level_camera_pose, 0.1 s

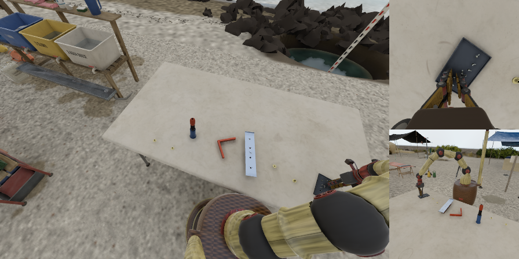R 796 905 184, 0 100 0, -100 0 0, 10. Base. Camera 935, 0 85 53, 100 0 0
R699726296500600500400500500010 B500500500

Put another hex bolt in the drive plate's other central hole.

R699726296499600500400499497010
